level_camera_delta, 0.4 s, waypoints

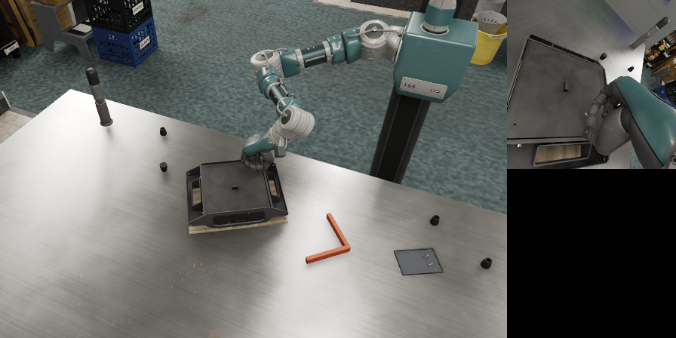R 11 895 886, -1 100 -1, -96 -1 28, 0, tips 18 39 106, 19 52 108, 7 45 64, -10 43 57, -21 41 52. Base. Camera 1010, 0 71 70, 100 -1 0

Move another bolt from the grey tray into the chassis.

R488526506501510500500t501504498i501497498m500500501r500500500l500500500 B500500500
